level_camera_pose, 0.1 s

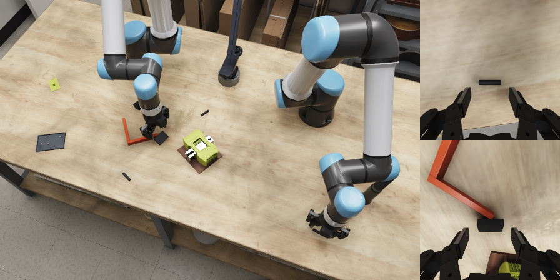R -223 1152 723, 0 100 0, 62 0 78, 68. L 376 1169 324, 0 100 0, 86 0 -52, 62. Camera 1221, -1 86 51, 100 1 0
R444788431500600500562500578068 L594792331500600500586500448062

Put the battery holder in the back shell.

R444788431500600500562500578060
